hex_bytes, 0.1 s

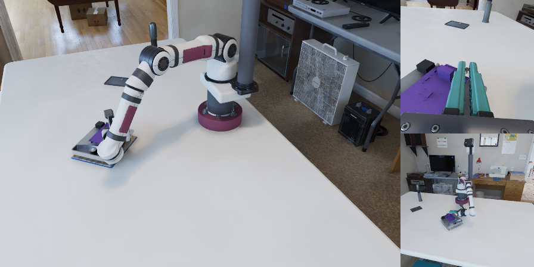R -278 647 967, -10 24 97, 99 0 10, 6. Camera 721, 0 59 81, 100 0 0

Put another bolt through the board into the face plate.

7E180180E800800800FFE
